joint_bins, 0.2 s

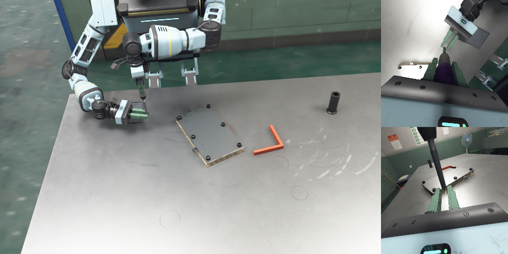R joints 46 41 -39 98 -51 45 -87, 477 -92 105, 18 98 -8, 98 -18 0, 16. L joints 122 -2 -83 76 -85 98 -1, 479 -85 264, 1 0 -100, -99 -17 -1, 34. Torso joints 414. Base. Camera 1749 168 1287, -70 -4 -71, 2 100 -8

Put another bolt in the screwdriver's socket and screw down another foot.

128 128 128 128 128 128 128 41 128 128 128 129 128 128 129 1 128 128 128 128
